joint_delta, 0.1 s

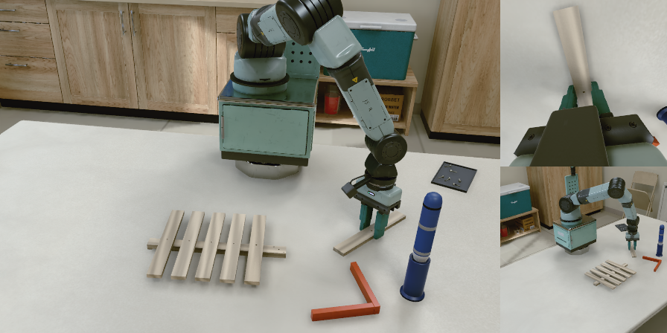R joints -20 65 33 109 -73 31 -34, 303 289 14, 0 0 -100, 65 76 0, 30. Camera 1276 149 682, -87 -14 -47, -16 99 1

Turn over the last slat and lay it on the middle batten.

R501499501501501501499470
